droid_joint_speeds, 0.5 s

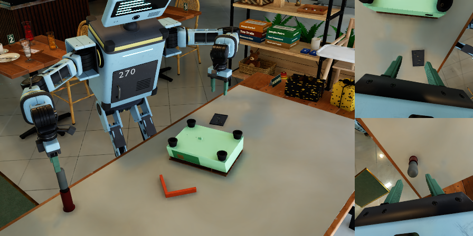R joints 107 61 -76 58 -97 97 -90, 540 -582 230, 0 0 -100, 100 -8 0, 60. L joints 110 60 -83 116 -89 95 -15, 440 288 230, 0 0 -100, -94 -33 0, 60. Torso joints 441. Base. Camera 1729 -794 1060, -73 47 -51, 56 83 -4

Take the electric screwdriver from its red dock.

[-0.15, 0.01, -0.01, 0.08, 0.02, -0.14, 0.07, 0.46, 0.00, 0.00, 0.00, 0.00, 0.00, 0.00, 0.00, 0.46, 0.000, 0.000, 0.000, 0.000]
